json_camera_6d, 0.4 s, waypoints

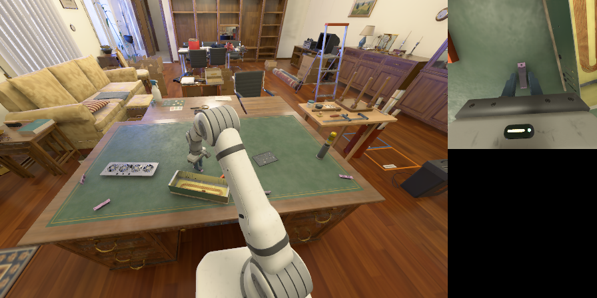R -152 106 904, -1 75 66, -53 56 -64, 26. Base. Camera 709, 0 -75 -66
{"arm": {"position": [-0.152, 0.106, 0.904], "rotation": [0.850, 0.355, -0.388, -0.526, 0.561, -0.639], "gripper": 0.026}, "base": [0.000, 0.000, 0.000]}

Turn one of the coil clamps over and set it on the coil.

{"arm": {"position": [-0.152, 0.115, 0.914], "rotation": [0.856, 0.349, -0.381, -0.516, 0.562, -0.646], "gripper": 0.026}, "base": [0.000, 0.000, 0.000]}
